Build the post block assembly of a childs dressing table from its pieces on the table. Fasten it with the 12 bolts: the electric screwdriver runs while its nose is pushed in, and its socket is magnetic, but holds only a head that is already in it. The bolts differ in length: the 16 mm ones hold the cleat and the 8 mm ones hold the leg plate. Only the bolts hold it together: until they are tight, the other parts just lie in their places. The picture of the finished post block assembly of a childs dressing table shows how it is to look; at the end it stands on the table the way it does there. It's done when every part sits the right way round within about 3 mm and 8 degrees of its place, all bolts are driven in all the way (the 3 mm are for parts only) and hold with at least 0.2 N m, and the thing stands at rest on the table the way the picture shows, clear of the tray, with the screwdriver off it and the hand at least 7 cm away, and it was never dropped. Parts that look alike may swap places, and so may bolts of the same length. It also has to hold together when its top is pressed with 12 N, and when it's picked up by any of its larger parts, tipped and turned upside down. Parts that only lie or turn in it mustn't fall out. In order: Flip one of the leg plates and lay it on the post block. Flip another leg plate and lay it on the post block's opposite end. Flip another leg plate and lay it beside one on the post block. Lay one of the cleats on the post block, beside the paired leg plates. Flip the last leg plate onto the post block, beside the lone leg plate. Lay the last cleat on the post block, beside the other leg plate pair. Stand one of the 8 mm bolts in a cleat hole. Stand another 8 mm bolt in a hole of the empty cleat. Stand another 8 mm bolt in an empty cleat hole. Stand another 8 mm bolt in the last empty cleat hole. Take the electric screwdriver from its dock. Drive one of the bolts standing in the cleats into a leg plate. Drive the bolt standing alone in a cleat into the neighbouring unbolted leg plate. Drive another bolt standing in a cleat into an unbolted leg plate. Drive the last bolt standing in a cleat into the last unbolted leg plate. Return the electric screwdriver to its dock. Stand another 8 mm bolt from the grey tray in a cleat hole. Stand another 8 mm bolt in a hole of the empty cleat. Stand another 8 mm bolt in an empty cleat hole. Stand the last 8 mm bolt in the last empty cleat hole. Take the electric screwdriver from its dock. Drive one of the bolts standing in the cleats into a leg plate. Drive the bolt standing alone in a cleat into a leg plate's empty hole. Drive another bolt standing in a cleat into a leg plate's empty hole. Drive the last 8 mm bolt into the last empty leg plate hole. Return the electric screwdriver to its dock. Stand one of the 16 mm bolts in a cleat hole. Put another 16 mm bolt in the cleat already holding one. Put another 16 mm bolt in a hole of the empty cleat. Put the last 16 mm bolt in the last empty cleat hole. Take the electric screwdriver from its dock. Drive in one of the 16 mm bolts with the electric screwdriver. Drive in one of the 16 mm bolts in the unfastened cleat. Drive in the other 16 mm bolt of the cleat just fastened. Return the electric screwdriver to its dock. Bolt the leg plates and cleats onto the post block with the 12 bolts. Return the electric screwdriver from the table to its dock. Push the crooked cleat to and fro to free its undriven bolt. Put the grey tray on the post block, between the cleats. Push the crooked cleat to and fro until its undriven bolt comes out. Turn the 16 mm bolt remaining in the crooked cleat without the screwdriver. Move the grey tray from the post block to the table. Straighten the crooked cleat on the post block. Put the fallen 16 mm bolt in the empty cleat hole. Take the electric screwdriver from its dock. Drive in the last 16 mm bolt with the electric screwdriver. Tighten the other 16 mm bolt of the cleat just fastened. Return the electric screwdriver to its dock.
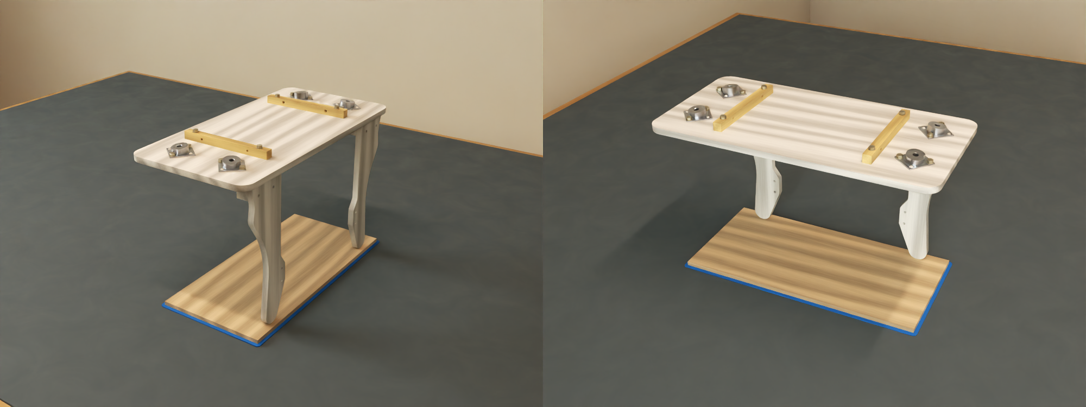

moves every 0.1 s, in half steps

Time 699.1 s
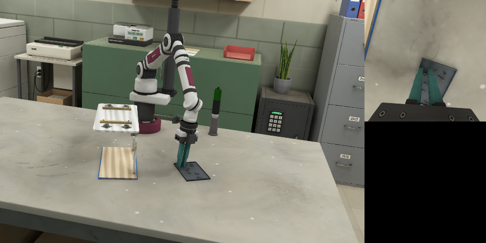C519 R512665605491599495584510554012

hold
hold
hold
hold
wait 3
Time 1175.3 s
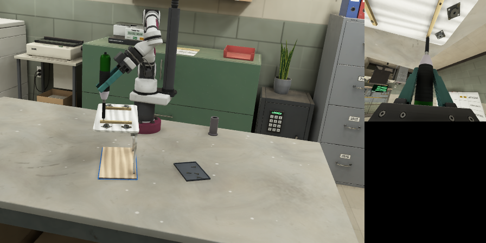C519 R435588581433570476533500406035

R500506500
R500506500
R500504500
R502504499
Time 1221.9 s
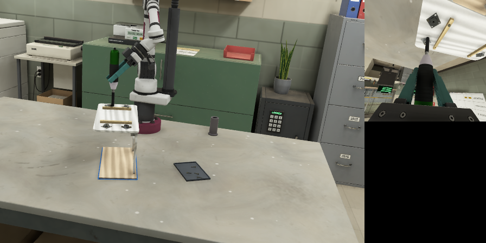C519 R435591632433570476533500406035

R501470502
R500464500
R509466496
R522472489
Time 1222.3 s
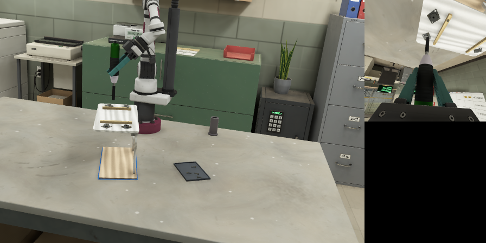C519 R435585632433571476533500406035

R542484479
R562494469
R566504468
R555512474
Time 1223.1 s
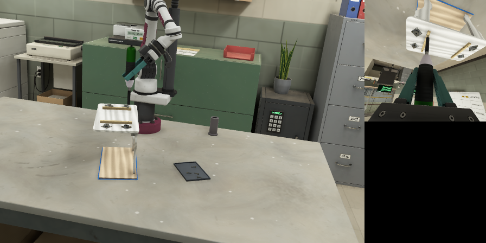C519 R452587624433570476533500406035

hold
hold
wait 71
R500500500
R500502500
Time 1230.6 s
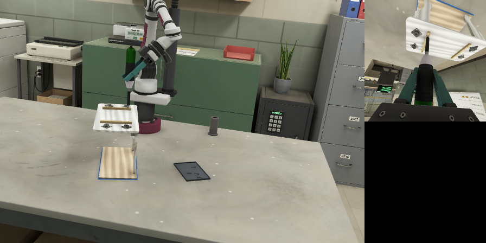C519 R451587625433570476533500406035

R500504500
R500504500
R500504500
R503506500
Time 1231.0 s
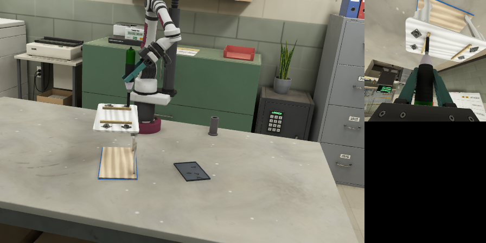C519 R451588625433570476533500406035

R503506500
R500504500
R500504500
R500504500
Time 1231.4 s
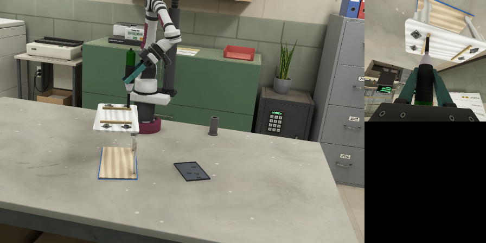C519 R451590625433570476533500406035

hold
R500504500
hold
hold
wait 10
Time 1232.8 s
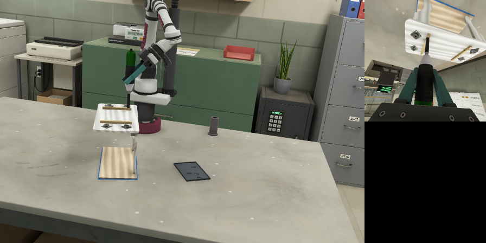C519 R451590624433570476533500406035

hold
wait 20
R500500500
R500496500
R500488500
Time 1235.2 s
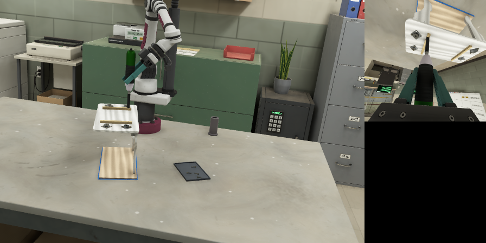C519 R451589625433570476533500406035

R499476498
R497468502
R496470511
R494478519
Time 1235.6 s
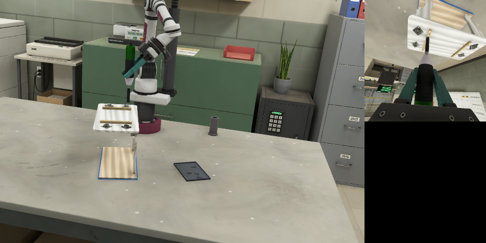C519 R451584626433571476534500406035

R492494526
R490508527
R493516518
R498516507
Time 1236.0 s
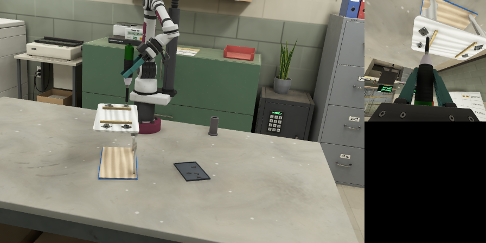C519 R449586630433570476533500406035

R501512502
R503506500
hold
R500498500
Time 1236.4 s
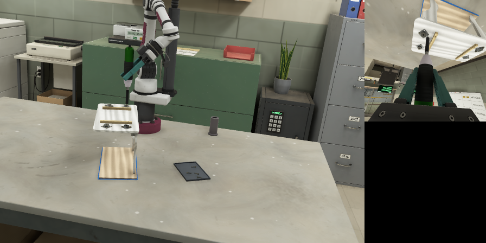C519 R449587630433570476533500406035

hold
hold
hold
hold
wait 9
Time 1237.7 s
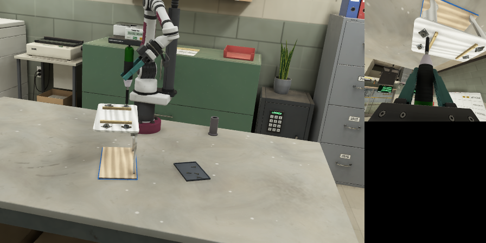C519 R449587630433570476533500406035

hold
hold
hold
hold
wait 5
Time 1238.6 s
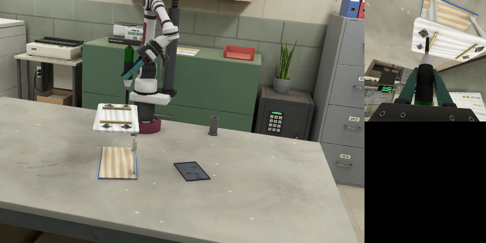C519 R449587630433570476533500406035

hold
hold
hold
hold
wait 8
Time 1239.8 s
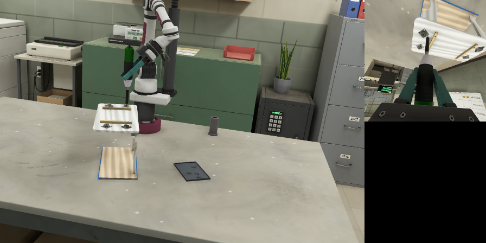C519 R449587630433570476533500406035

hold
hold
hold
hold
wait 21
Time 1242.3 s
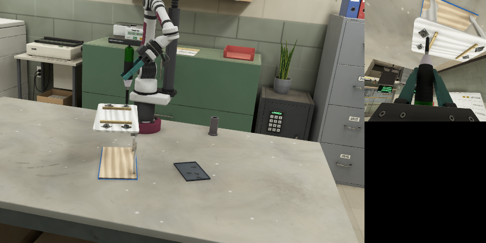C519 R449587630433570476533500406035

hold
hold
hold
hold
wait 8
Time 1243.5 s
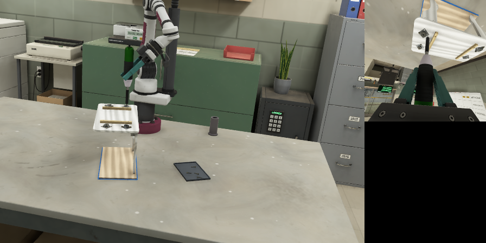C519 R449587630433570476533500406035

hold
R500500500
R502502499
R502504499
R502506499
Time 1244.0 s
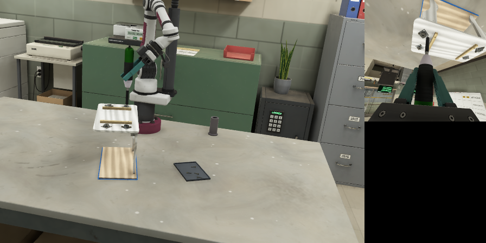C519 R449588630433570476533500406035

R500508500
R500506503
R500504503
R500504500
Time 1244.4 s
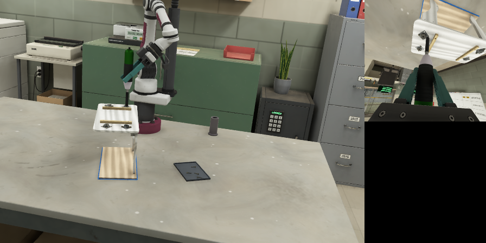C519 R449590630433570476533500406035

R500506500
R500506500
R501504502
R500504500
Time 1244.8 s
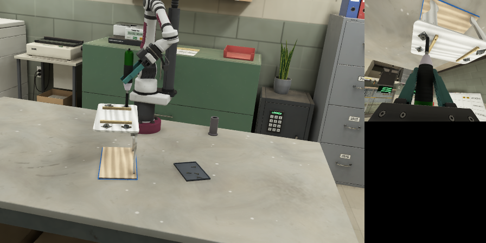C519 R449591630433570476533500406035

R500506500
R500506500
hold
hold
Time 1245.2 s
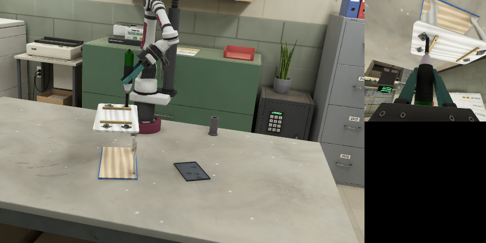C519 R449591630433570476534500406035

R500504500
hold
hold
R500504500
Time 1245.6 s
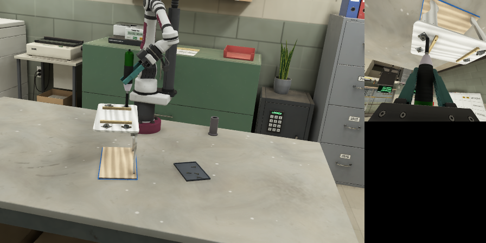C519 R449591630433570476534500406035

hold
hold
hold
R500504500
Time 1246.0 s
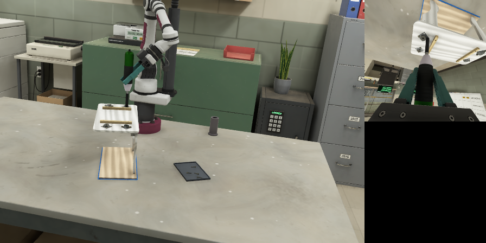C519 R449592630433570476534500406035

hold
hold
R499504498
hold
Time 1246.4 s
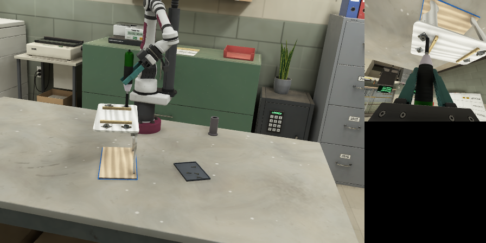C519 R449592630433570476534500406035

hold
R500504500
hold
R499504498
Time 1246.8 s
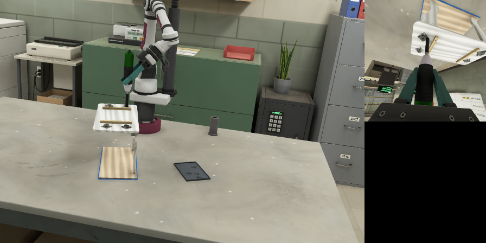C519 R449592630433570476533500406035

R499504498
hold
R500504500
hold
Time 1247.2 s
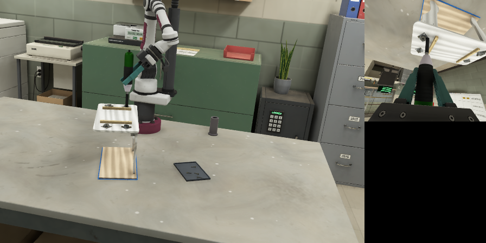C519 R449592630433570477533500406035

R500504500
hold
hold
R500504500
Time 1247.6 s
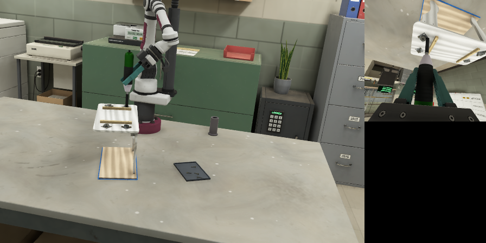C519 R449592630433570476533500406035

hold
hold
hold
R500504500
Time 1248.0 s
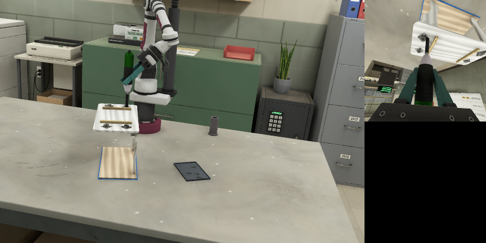C519 R449592630433570476534500406035

hold
hold
hold
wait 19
R500502500
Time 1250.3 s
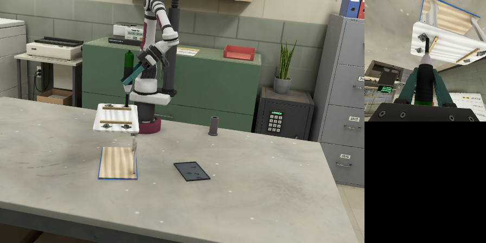C519 R449592630433570476533500406035

R500498500
R500496500
R499490498
R499484498
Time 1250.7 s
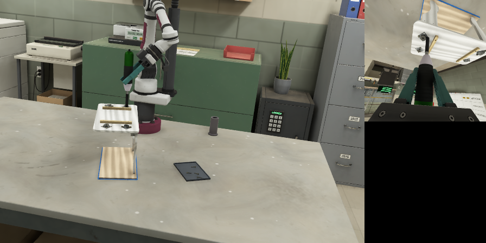C519 R449591630433571476533500406035

R502474496
R510470493497498500500
R522470483497496500500
R540474470496496498500
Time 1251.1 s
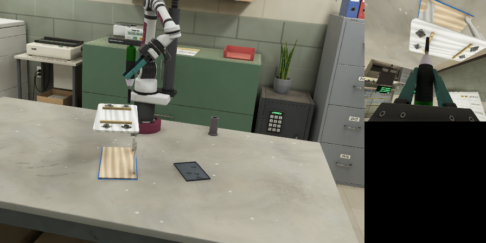C519 R451586628434571475535499406035

R559482459495494496500
R577490450494492495500
R589494449492490493500
R596494451492488493500
